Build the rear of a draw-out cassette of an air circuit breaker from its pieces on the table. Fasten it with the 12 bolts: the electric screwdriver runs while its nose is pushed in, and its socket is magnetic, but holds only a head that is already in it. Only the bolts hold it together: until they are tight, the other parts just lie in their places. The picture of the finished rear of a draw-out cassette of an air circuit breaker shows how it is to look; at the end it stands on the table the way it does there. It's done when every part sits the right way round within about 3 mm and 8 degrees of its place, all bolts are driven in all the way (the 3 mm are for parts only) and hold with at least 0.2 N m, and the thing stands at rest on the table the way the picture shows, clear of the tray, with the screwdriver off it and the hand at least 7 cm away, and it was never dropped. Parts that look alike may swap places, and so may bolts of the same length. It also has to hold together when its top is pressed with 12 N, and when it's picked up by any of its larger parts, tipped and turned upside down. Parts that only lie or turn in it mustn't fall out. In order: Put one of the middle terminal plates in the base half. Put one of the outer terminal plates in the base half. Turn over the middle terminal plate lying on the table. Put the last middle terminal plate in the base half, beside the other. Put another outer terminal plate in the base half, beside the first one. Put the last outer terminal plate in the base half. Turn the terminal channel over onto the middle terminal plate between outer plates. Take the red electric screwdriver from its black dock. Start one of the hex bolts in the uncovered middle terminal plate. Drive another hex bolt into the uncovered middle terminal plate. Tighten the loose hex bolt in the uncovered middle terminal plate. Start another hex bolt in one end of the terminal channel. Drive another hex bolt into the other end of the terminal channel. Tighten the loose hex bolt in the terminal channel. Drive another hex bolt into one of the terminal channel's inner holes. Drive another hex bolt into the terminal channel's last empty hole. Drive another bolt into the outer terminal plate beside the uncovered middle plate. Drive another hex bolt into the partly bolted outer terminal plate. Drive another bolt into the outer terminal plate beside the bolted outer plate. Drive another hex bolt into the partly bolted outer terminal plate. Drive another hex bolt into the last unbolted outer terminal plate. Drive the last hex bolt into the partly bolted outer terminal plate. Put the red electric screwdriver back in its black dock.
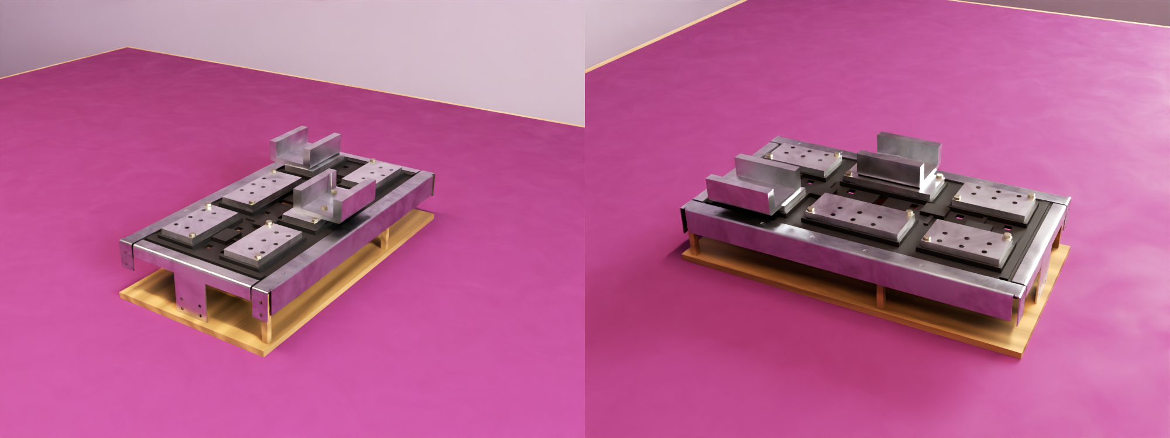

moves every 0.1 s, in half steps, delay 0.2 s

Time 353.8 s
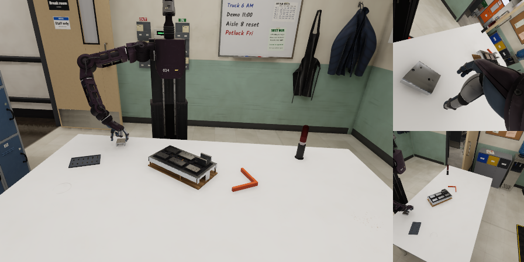C524 R393657555501599490600499502070t513498605i520581605m505581605r492534556l482533550e350557585

R500500510521496503500
R499498513527494502500
R499498515533494502500
R499500515536492504500
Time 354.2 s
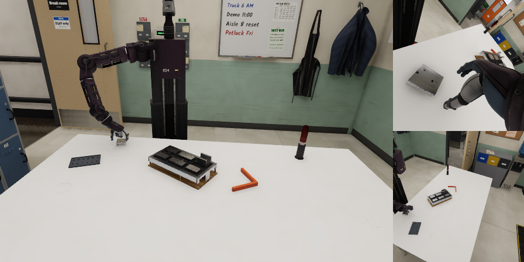C524 R392657557500600500600500504070t513498605i520581605m505581605r492534556l482533550e351558583

R497500515536492506500
R497500515538492505500
R497500515536492504500
R499500515531492503500
